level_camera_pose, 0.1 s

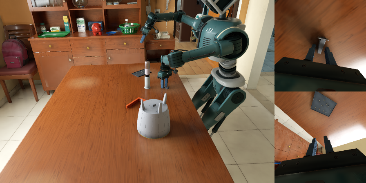R 28 447 1688, -41 91 11, -26 0 -97, 25. L 184 701 1360, 0 100 -1, -72 -1 -69, 32. Base. Camera 716, -1 48 88, 100 3 0
R507612672459591511474500403025 L546675590500600499428499431032 B500500500

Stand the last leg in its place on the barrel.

hold
